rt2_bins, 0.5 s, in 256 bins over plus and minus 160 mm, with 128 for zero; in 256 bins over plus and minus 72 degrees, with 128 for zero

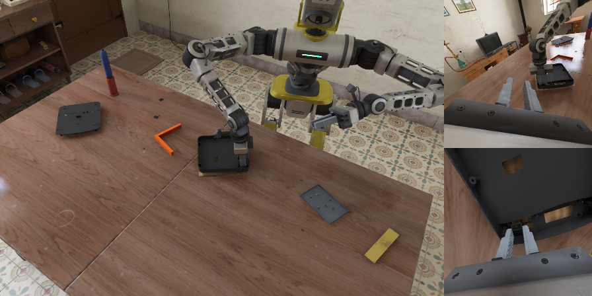R 433 -193 800, -4 13 -99, -98 -19 1, 21. L 422 43 1025, 45 -86 -22, -82 -30 -50, 23. Base. Camera 1328 -82 1748, -70 -15 -70, -22 97 1

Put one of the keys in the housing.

0 128 128 120 128 128 128 212 128 128 128 128 128 128 202 128 128 128
